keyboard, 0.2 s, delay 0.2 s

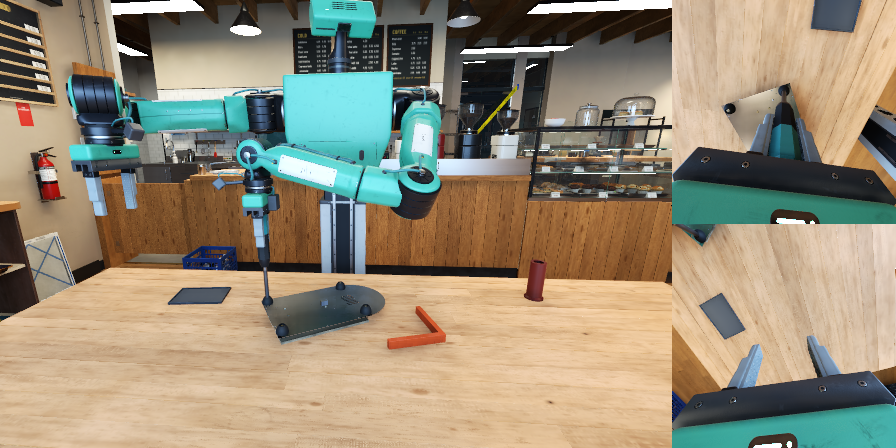R -445 120 643, 0 100 0, -24 0 -97, 60. L -183 231 768, 1 100 2, 8 -2 100, 28. Base. Camera 431, 0 24 97, 100 1 0

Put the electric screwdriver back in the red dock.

L> d13 r19 s2 q2 x28
